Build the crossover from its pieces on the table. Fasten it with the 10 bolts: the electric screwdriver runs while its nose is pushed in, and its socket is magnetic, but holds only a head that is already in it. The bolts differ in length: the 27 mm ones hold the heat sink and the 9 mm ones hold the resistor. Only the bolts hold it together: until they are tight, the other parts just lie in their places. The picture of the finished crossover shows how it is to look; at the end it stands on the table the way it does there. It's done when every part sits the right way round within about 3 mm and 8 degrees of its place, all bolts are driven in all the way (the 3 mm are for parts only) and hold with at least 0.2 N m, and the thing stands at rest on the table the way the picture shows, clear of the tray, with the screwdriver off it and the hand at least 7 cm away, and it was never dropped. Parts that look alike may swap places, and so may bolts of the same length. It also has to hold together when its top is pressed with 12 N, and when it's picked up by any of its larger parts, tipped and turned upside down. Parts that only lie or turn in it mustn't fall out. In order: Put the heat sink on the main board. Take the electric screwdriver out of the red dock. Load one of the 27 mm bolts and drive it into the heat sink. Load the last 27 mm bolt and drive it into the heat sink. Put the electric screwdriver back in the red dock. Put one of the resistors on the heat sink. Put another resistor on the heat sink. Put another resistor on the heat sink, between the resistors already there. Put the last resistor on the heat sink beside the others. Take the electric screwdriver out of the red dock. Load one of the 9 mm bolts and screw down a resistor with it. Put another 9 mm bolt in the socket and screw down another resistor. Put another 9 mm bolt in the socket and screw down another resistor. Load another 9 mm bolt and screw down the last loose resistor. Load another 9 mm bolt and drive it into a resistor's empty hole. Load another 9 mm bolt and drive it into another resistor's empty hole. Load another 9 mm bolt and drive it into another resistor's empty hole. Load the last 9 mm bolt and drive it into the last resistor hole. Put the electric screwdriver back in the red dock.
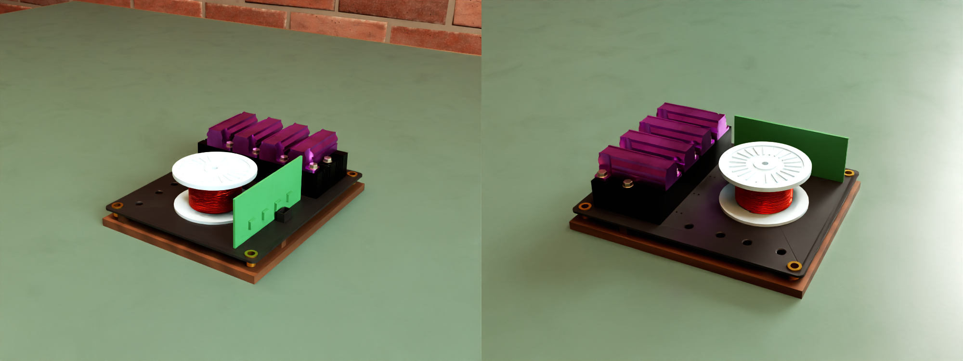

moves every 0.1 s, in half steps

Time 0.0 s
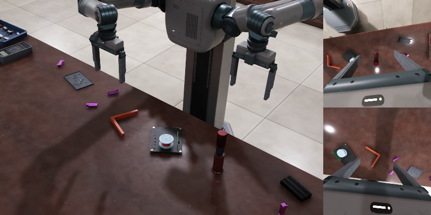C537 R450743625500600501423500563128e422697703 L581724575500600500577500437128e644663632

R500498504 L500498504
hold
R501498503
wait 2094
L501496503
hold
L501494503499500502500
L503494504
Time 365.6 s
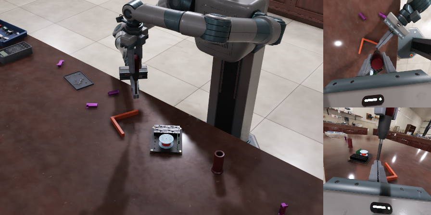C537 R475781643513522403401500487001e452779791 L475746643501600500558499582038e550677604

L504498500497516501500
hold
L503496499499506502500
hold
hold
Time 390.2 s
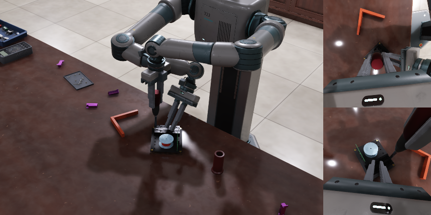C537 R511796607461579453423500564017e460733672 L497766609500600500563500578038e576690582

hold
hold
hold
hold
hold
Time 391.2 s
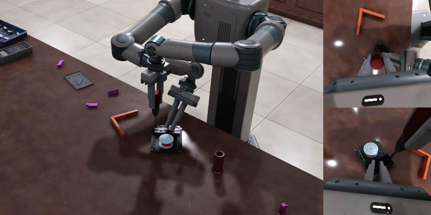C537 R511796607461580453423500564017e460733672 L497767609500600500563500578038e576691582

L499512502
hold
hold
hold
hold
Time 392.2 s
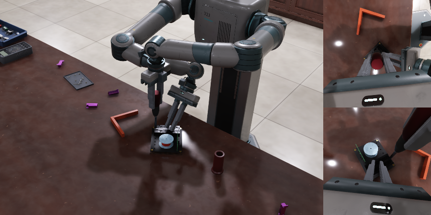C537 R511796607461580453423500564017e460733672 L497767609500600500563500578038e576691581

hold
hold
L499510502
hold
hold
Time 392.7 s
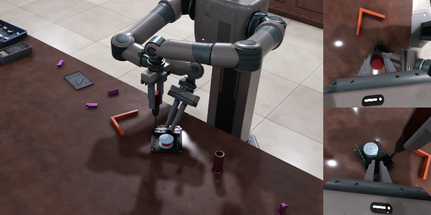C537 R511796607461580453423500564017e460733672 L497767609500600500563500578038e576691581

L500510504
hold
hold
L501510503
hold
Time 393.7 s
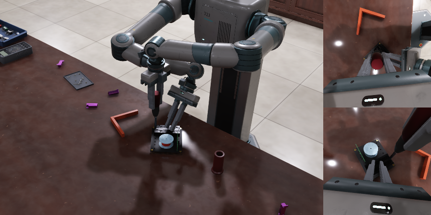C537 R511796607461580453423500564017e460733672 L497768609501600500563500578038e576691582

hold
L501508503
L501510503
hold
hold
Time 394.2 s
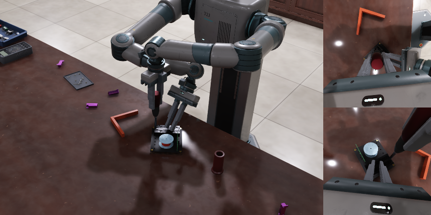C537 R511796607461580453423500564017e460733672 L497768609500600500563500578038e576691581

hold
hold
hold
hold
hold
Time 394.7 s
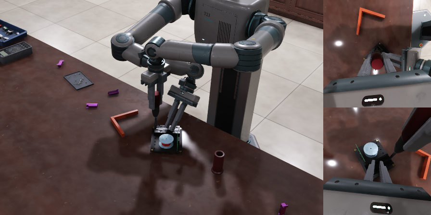C537 R511796607461580453423500563017e460733672 L497768609500600500563500578038e576691581

hold
hold
hold
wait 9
L501508503500496500500
L501508503500490500500
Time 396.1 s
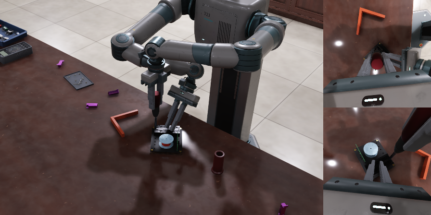C537 R511796607461580453423500564017e460733672 L497768609500600500563500578038e576691581

L501502503500488500500
L502490501e502492501
L502474501
L502456501
L501442503
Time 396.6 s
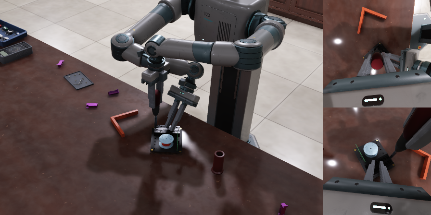C537 R511796607461580453423500563017e460733672 L497765609500600500558500581038e576689582

L501436503
L501448503
L501466503
hold
hold
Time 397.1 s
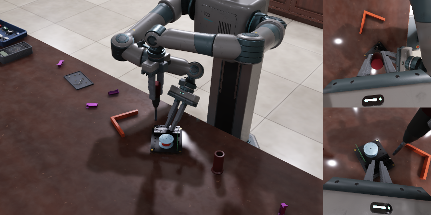C537 R511796607461580453423500563017e460733672 L497756610500600500558500581038e577684583

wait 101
R501500503
R503494504e499484497
R505484507e498464495
R508468511e499446490
R506454517
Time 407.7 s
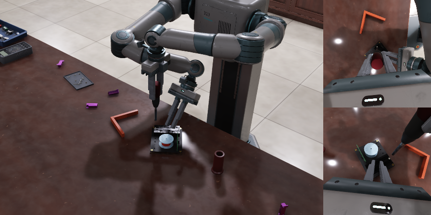C537 R512793608462580454423500563017e461728671 L497756609500600500558500581038e577683583

R500448525501504498500
R484450537502506497500e478442511
R461460549503512495500e462440527 Le500500500
R438476561503516495500
R418492573502522492500
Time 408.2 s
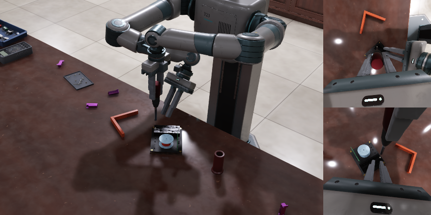C537 R505785617461581457427501569017e455717674 L497756609500600500558500581038e577684583

R404506581503524490500
R397510584503526490500
R396506583505526491500
R396506579505526491500
R396504579505526491500
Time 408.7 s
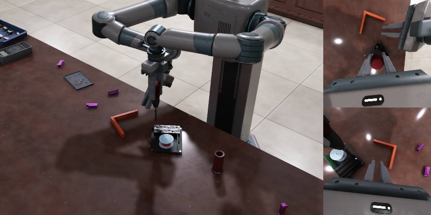C537 R483787634460585467442504581017e438718694 L497756610500600500558500581038e577683583

R398506580505526491500
R398508583505524491500
R400508584505524491500
R402508585505526491500
R403508583503526490500
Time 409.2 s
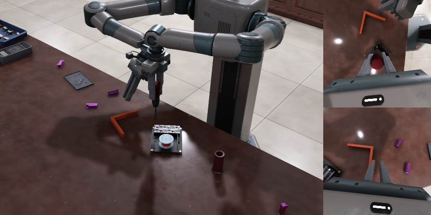C537 R461789651461589477458505591017e426718720 L497756610500600500558500581038e577683583

R401508582503526490500
R401506582503526490500
R402504585505526491500
R403504583505526491500
R401506582505526491500
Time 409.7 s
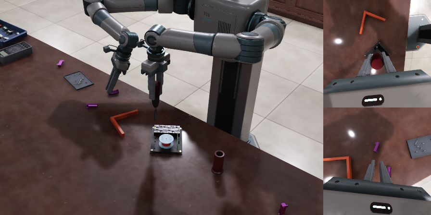C537 R439791669464592487476505597017e421717748 L497756610500600500558500581038e577683583

R399508581503524490500
R399508581503524490500
R401506582503524490500
R405504584505526491500
R404504586505526491500
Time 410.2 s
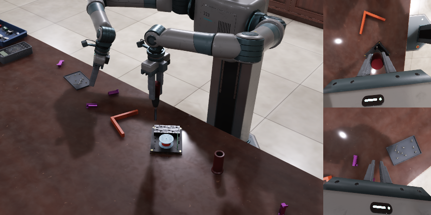C537 R417793686470595496495503600017e422717770 L496756610500600500558500581038e577684583

R404506586505526491500
R408508581504524493500
R418512573504522493500
R434520557503518495500
R452528540502512497500
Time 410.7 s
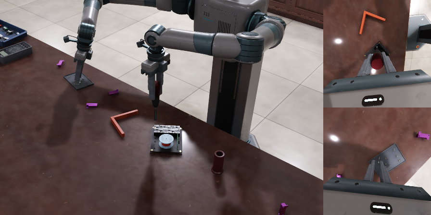C537 R399796701476597503511500599017e425717783 L497756610500600500558500581038e577684583

R473532524
R487530511e498504495
R497524505
R500516500
R502506501500502500500
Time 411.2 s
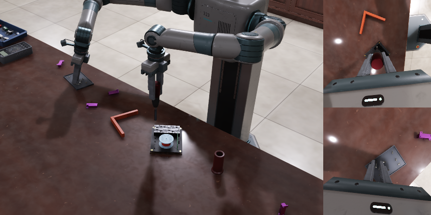C537 R396802704476597503513500599017e426718784 L497756610500600500558500581038e577684583

hold
R503498499
hold
hold
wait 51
R502498501500500500491
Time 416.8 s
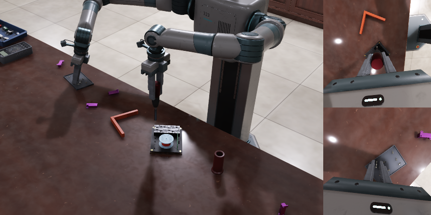C537 R396802703477597504514500599015e426718783 L497756610500600500558500581038e577684583

hold
R503498499
R505498498499498502500
R505502498
R504508500
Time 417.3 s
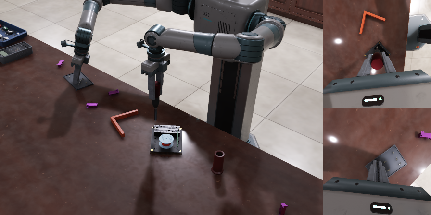C537 R396803703476597503513500599007e426719784 L497756610500600500558500581038e577684583

R503512499
R503512499
R503508499
hold
hold
hold
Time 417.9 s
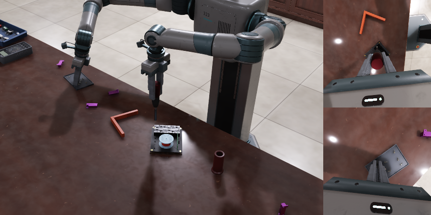C537 R396805703476597503513500599007e425719783 L497756610500600500558500581038e577684583

R502498501500500500493
hold
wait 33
R502496501
R503490502
R503478502
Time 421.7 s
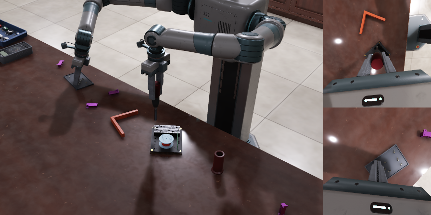C537 R396805703476597503513500599001e426719783 L496756610500600500558500581038e577684583

R504464500
R510456494497500496500
R520454484496502491500
R536460472494506483500
R554472461490508474500
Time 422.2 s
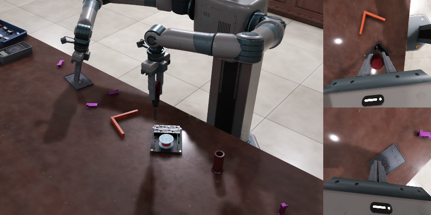C537 R399797701480598501514501599001e426717784 L497756610500600500558500581038e577684583

R568480449486510467500
R576486442482512462500
R581490438481514460500
R584490437482514458500e494504474
R585490438482514458500
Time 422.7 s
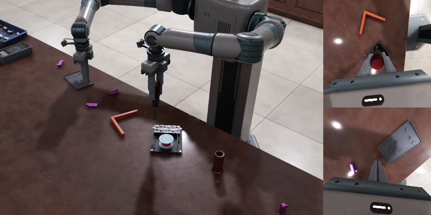C537 R414795689507599491524507597001e424718779 L497756610500600500558500581038e577683583

R585488438482512458500
R585490438481514460500
R584488437481514460500
R582486436480514459500
R581484438480512459500e496522482
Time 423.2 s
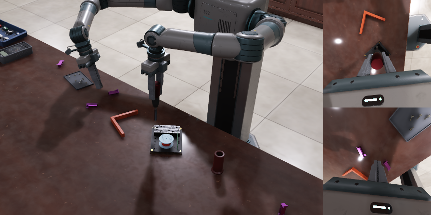C537 R432793676534591476536510593001e424721775 L497756610500600500558500581038e577683583

R578484438480512459500 L500494504501498503500
R578482438481514460500 L497492510500494500500
R580482439482514458500 L489484524500486500500
R582482440482514458500 L479480541500478500500
R579482441481514457500 L469476556499470502500
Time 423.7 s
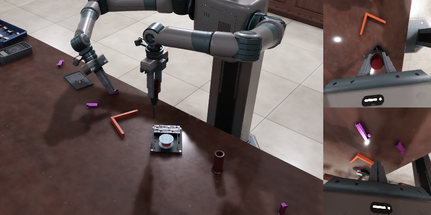C537 R449790662557573461548509587001e424727772 L495755613500600500553500585038e575682585

R578480438480514459500e504540481 L459470564499462502500
R578482438481514460500 L455466571499458502500
R578482438481514460500 L455466576502456501500
R575484441483512461500 L456466578502456501500
R566482448483512465500 L456466578502456501500
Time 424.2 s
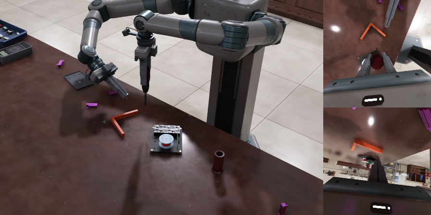C537 R465787649571547447559504581001e425737769 L485749628500600500525500597038e563676594

R553484459486510472500 L458468575499458502500
R539488471489508478500 L459472569499460502500
R523492483 L467482559499466502500
R514496492497502494500 L475494544500474500500
R506496497 L485502526500484500500
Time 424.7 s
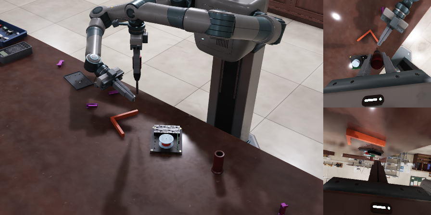C537 R473785643574532440563500578001e426744767 L476744642500600500497500600038e553672604

L495506513e488500514
L502506505
hold
hold
hold
L502496501500498500500
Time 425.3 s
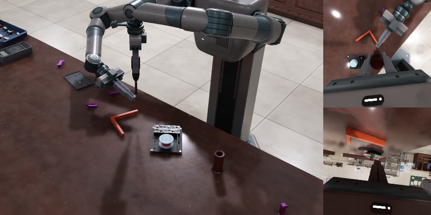C537 R473784643574532440563500578001e426744767 L475746643500600500494500600038e552672606

hold
hold
hold
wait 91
R504494500500498500500
R508490502
